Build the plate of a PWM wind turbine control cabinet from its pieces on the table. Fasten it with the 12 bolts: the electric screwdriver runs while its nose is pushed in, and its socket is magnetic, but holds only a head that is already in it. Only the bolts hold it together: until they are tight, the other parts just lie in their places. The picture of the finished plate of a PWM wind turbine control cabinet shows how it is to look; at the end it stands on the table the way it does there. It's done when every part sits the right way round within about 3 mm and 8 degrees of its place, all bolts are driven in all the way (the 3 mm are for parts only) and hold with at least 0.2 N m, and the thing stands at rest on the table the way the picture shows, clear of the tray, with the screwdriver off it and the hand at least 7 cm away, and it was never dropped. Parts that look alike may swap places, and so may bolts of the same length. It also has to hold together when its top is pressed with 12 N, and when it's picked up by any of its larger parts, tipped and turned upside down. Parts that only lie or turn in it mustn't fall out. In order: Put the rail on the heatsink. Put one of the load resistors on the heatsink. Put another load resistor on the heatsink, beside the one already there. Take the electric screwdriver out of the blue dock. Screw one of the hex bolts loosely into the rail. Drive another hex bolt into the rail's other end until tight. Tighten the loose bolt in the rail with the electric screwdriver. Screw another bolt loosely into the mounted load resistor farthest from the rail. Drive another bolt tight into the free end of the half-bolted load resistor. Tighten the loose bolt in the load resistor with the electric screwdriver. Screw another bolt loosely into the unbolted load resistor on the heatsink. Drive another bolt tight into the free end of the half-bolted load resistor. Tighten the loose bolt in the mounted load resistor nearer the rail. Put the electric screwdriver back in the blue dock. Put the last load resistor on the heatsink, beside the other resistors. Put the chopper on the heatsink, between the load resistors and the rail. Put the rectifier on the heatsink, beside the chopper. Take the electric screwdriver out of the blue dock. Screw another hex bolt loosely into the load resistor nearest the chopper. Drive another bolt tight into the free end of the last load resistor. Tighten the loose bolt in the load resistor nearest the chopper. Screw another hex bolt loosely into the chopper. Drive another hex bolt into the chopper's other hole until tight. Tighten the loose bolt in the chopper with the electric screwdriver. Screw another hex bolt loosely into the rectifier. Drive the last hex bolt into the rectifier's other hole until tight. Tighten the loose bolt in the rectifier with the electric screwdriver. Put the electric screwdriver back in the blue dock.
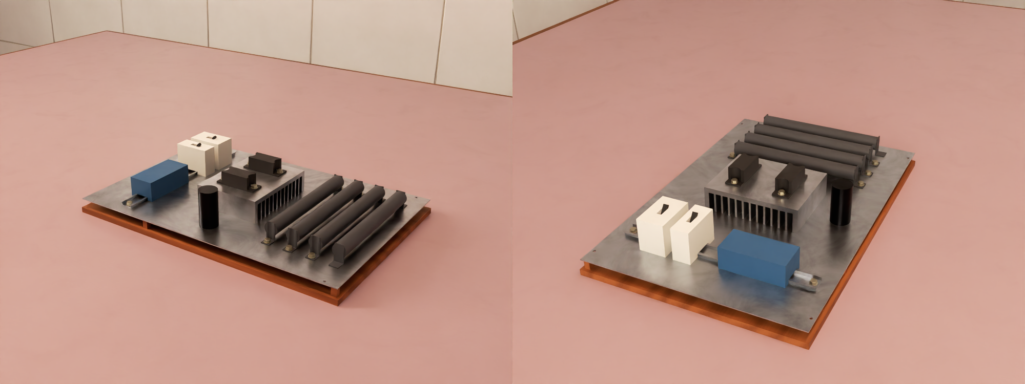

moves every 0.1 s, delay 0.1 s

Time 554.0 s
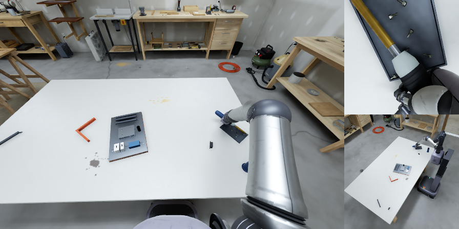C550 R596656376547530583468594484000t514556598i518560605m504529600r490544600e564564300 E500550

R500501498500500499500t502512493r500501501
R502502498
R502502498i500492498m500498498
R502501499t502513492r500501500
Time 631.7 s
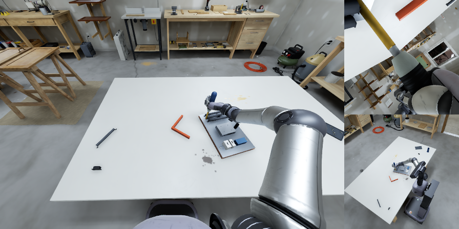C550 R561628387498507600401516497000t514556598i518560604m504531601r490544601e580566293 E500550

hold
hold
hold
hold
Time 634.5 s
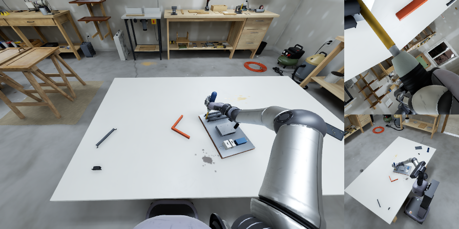C550 R561628387498507600401516497000t514556598i518560604m504531601r490544601e580566293 E500550

R499490498
R498484498
R497475498e506486492
R497468497t502511493
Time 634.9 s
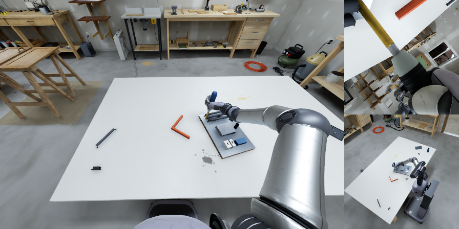C550 R561626386499507600401516497000t514556598i518560604m504531601r490544601e580564291 E500550

R497469498
R498475499
R498484499t502510494
hold
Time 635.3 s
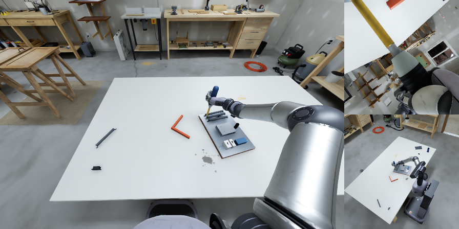C550 R560617386499506600401516498000t514556598i518560604m504531601r490544601e582558289 E500550

hold
Rt502511493
Rr499500500
hold
Rt502510494
Rr500501500
B500497500
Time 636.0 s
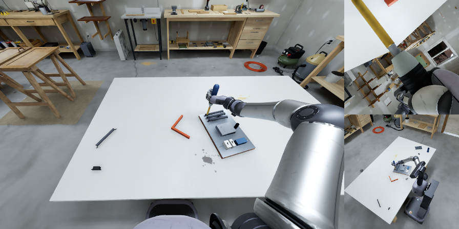C550 R560616386499506600401516498000t514556598i518560604m504531601r489544601e582557288 E500550

Rm500499499 B499491500
R500498499t502511493r500498499 B499484500
B499477500
Rm500499500 B498470500
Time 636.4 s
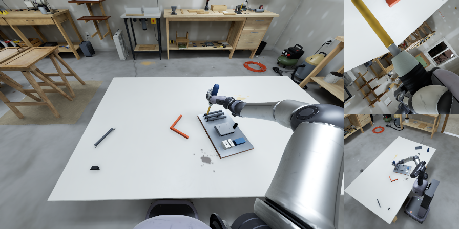C550 R560615386499506600401516498000t514556598i518560604m504531601r489545601e583557288 E500550

Rt502510494r501500500 B497464500
Ri499491498r500501501 B497458500
Rm500498499 B497452500
Rr500499500 B497447500
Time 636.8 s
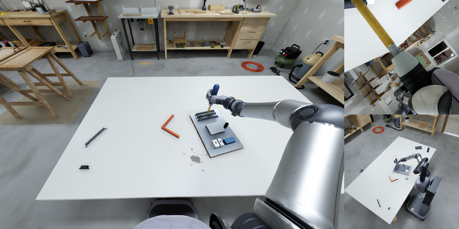C550 R560615386499506600401516498000t514556598i518560604m504532602r490544600e583557288 E500550

Ri499492498r500501500 B496443500
Rt502511493 B496439500
Rr500501500 B496435500
Rr500498499 B495432500
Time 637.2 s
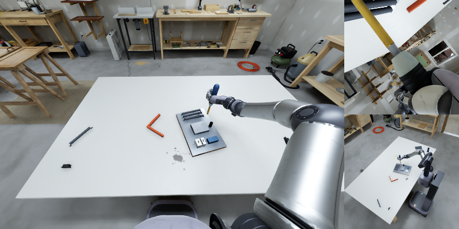C550 R560615386499506600401516498000t514556598i517560604m504531602r490545601e582557288 E500550

Rt502510494 B495431499
B495429499
B495428500
Rr500501501 B495428500
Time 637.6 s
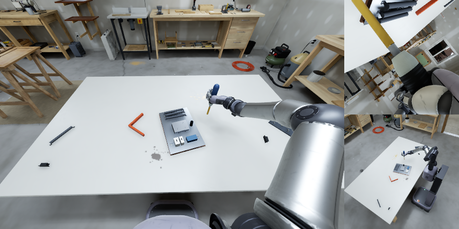C550 R560615386499506600401516498000t514556598i517560604m504531602r489543600e582557288 E500550

B495429500
B496429500
Rr500501500 B496431500
B496434500
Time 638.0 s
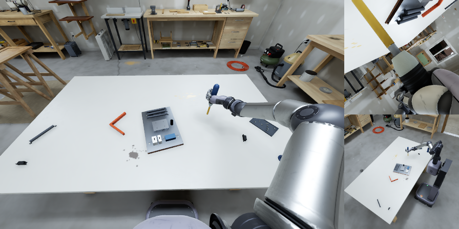C550 R560615386499506600401516498000t514556598i517560604m504531602r489544601e582557288 E500550

B495438500
Rr500498499 B496441500
B496446500
B497451500
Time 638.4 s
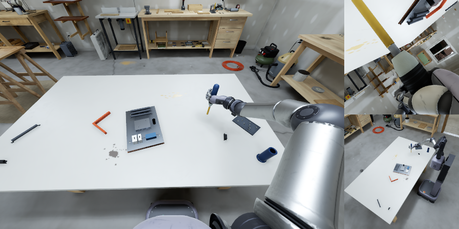C550 R560615386498506600401516497000t514556598i517560604m504531602r489545601e582557288 E500550

B497456500
Rr500501501 B498461500
B498468500
Rt501511493 B498475500
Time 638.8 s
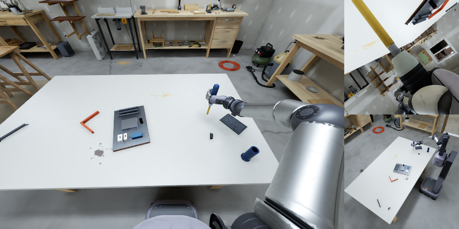C550 R560615386498506600401516497000t514556598i517560604m504531602r489543600e581557288 E500550

Rr500501500 B498481500
B499488500
Rt502510494 B500495500
Rr500498499
